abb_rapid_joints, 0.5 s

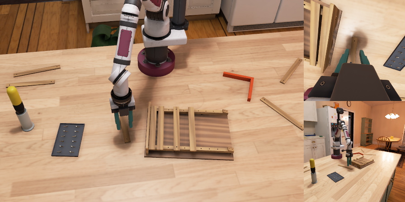R joints 25 41 101 -11 44 -41, 381 -172 54, 1 0 -100, 9 -100 0, 34. Camera 1131 -171 995, -67 9 -74, 13 99 0
MoveAbsJ [24.5,40.8,100.9,-10.9,44.1,-41.3], vmax, fine, tool0;
g_MoveTo 33.6;

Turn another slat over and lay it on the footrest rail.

MoveAbsJ [29.0,35.8,114.4,-8.5,34.6,-43.0], vmax, fine, tool0;
